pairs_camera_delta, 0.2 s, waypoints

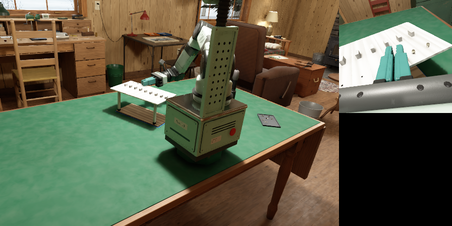R -139 -166 1456, -82 31 -49, -58 -38 72, 6. Camera 1392, 8 -90 -42

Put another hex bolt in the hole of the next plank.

position x=+0 y=+2 z=+1 rotation rx=+0.2 ry=+0.2 rz=-0.4 grip=+15
